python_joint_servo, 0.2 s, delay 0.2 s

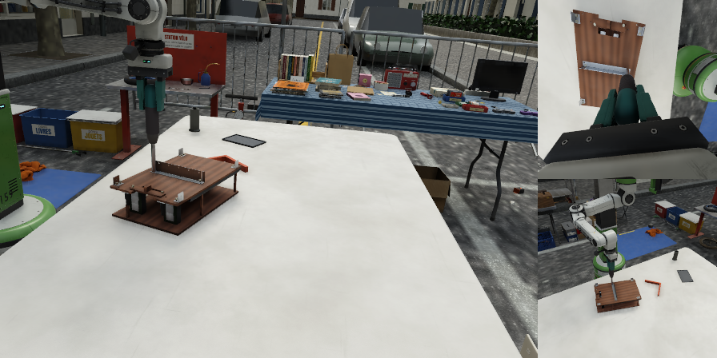R joints 96 82 -99 105 -101 84 96, 644 -287 1019, 0 0 -100, -100 -6 0, 32. Torso joints 544. Base. Camera 1051 -1332 1266, -9 93 -36, 99 13 7
arm.servo_j([1.683, 1.426, -1.723, 1.831, -1.756, 1.460, 1.683])
arm.gripper.move(0.032)
torso.move(0.544)
base.move(0.000, 0.000, 0.000)

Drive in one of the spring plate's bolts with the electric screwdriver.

arm.servo_j([1.682, 1.417, -1.732, 1.819, -1.760, 1.456, 1.687])
arm.gripper.move(0.000)
